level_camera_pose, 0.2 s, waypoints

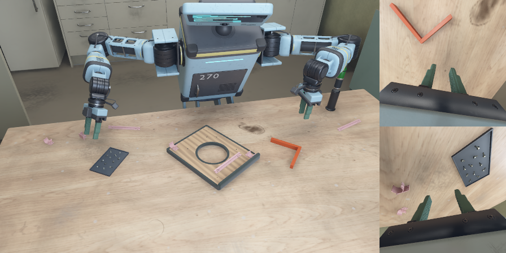R -429 796 1008, -22 87 -44, 75 -14 -65, 58. L 484 745 1072, 0 100 0, -18 0 98, 33. Base. Camera 876, -1 60 80, 100 1 0
R393699502478587456575486435058 L621686518500600500482500598033 B500500500

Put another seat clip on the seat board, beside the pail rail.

R386699513471584454576491436058
